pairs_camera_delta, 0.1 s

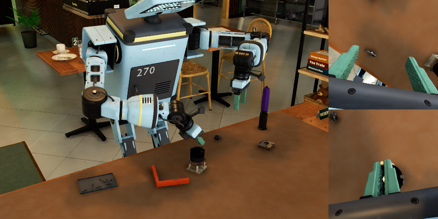R 151 133 1534, 52 59 62, 54 34 -77, 6. L 338 -26 1652, 1 92 40, -48 36 -80, 80. Camera 870, -1 -91 -40

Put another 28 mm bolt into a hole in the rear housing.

R: position x=+0 y=+2 z=+1 rotation rx=+0.3 ry=+0.2 rz=-0.4 grip=-2
